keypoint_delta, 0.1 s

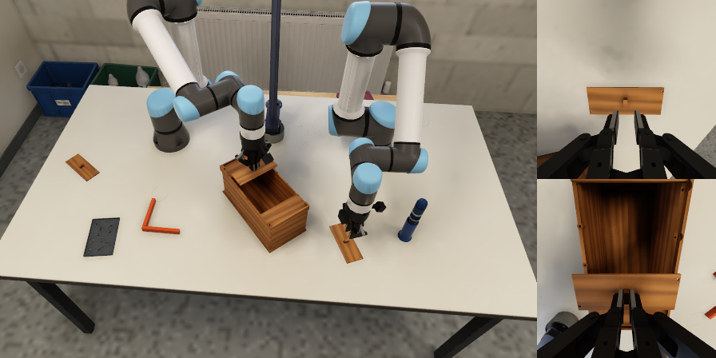R -43 995 861, 1 100 -1, -82 0 -57, 7. L 276 1114 679, 0 100 0, 31 0 -95, 22. Camera 1197, 0 78 63, 100 0 0

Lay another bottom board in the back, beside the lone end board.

R500502500495500496505500504 L500502500
